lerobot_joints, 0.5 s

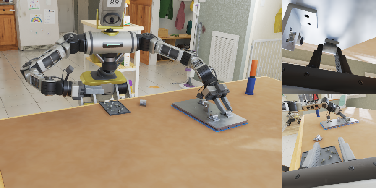R joints 57 50 -53 73 -31 68 -90, 533 -170 867, 11 99 -10, 99 -9 12, 44. L joints 75 39 -70 61 43 -49 -138, 726 346 800, 77 14 -62, -19 98 0, 29. Torso joints 226. Base. Camera 1709 -435 1285, -88 34 -34, 34 94 4
{"right_j1.pos": 57.1, "right_j2.pos": 49.5, "right_j3.pos": -53.1, "right_j4.pos": 73.2, "right_j5.pos": -31.0, "right_j6.pos": 68.2, "right_j7.pos": -90.5, "right_grip.pos": 40, "left_j1.pos": 74.6, "left_j2.pos": 38.8, "left_j3.pos": -70.3, "left_j4.pos": 60.7, "left_j5.pos": 43.3, "left_j6.pos": -48.7, "left_j7.pos": -138.3, "left_grip.pos": 27, "t1.pos": 225.9, "forward.pos": 0.0, "left.pos": 0.0, "turn_left.pos": 0.0}

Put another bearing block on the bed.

{"right_j1.pos": 57.1, "right_j2.pos": 49.5, "right_j3.pos": -53.2, "right_j4.pos": 73.2, "right_j5.pos": -31.0, "right_j6.pos": 68.2, "right_j7.pos": -90.4, "right_grip.pos": 40, "left_j1.pos": 74.1, "left_j2.pos": 38.5, "left_j3.pos": -70.4, "left_j4.pos": 60.0, "left_j5.pos": 42.8, "left_j6.pos": -48.2, "left_j7.pos": -137.8, "left_grip.pos": 0, "t1.pos": 225.8, "forward.pos": 0.0, "left.pos": 0.0, "turn_left.pos": 0.0}
